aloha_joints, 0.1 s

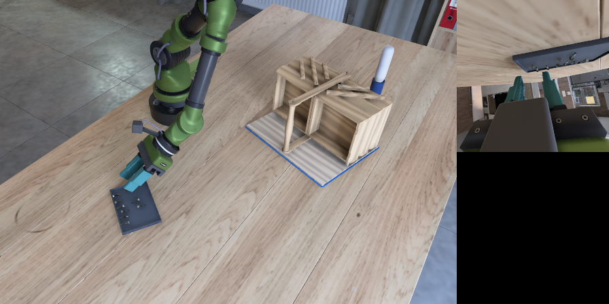R joints 3 39 -41 137 -85 33 -29, 124 -328 797, -41 -67 -62, 86 -52 0, 34. Camera 708 -728 1533, -41 59 -69, 82 57 1
[0.050, 0.681, -0.709, 2.383, -1.487, 0.571, -0.500, 0.37]

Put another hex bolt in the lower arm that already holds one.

[0.065, 0.701, -0.692, 2.366, -1.462, 0.575, -0.505, 0.11]
